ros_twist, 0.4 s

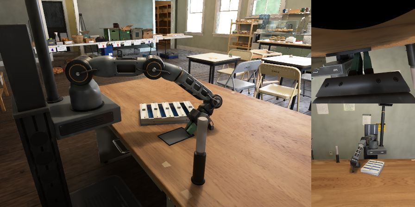R 430 -301 26, -80 0 -60, 1 -100 0, 7. Base. Camera -169 -914 514, 52 77 -38, 83 -56 -2

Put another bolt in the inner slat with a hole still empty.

twist: {linear: {x: 0.000, y: 0.001, z: 0.006}, angular: {x: -0.01, y: -0.01, z: -0.01}}
gripper: {position: 0.000}
cmd_vel: {linear: {x: 0.000, y: 0.000}, angular: {z: 0.000}}
